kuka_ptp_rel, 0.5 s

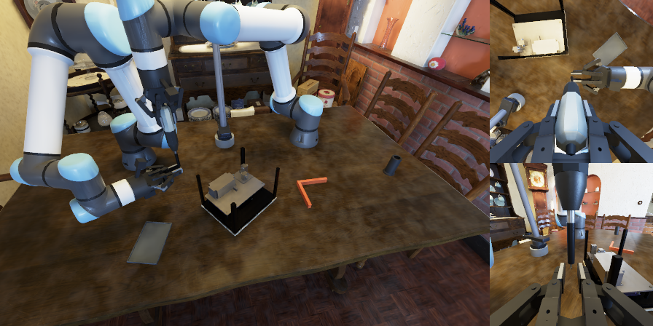R joints -20 17 122 55 50 4, 352 -219 918, -50 86 -8, 87 50 0, 19. L joints 54 25 57 82 90 -96, 341 -199 1121, -1 1 -100, 50 -87 -1, 32. Camera 957 -89 1446, -74 15 -66, 20 98 0

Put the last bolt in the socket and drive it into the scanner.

R: PTP_REL {A1 -0.50, A2 0.33, A3 -0.51, A4 -0.22, A5 0.49, A6 -0.06}
R: GRIP(13.0)
L: PTP_REL {A1 0.00, A2 0.06, A3 -0.98, A4 -0.91, A5 0.00, A6 0.00}
L: GRIP(22.5)
